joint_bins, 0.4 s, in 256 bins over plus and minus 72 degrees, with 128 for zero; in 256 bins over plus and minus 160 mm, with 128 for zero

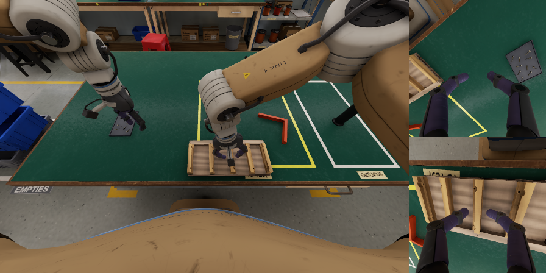R joints 108 -10 -116 100 -73 14 106, 317 -97 45, 1 -24 -97, -1 97 -24, 34, tips 0 -26 146, 0 25 146. L joints 122 30 -116 108 -72 20 45, 389 242 142, 0 0 -100, 50 87 0, 35, tips 0 26 146, 0 -26 146. Torso joints 422. Base. Head 0 57. Camera 99 2 517, 54 0 -84, 0 -100 0

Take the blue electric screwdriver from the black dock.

129 128 129 128 128 129 128 73 128 128 128 128 128 128 128 128 128 128 128 128 128 73 128 128 128 128 128 128 128 128 128 128 128 128
